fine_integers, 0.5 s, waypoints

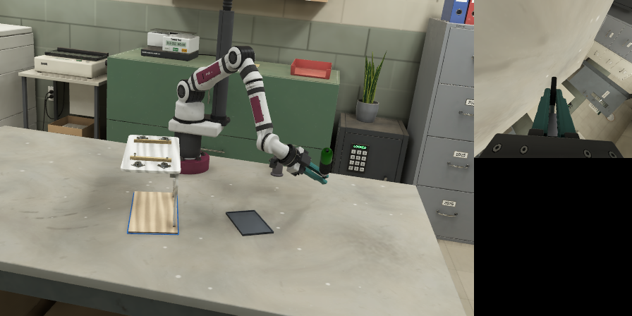R 164 506 93, -41 76 -51, -70 9 70, 11. Camera 1778 473 669, -94 -15 -32, -19 98 9
16411,50626,9281,-14075,22769,15263,1060

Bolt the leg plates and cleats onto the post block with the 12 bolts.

16159,51073,8463,-11032,24209,16215,42
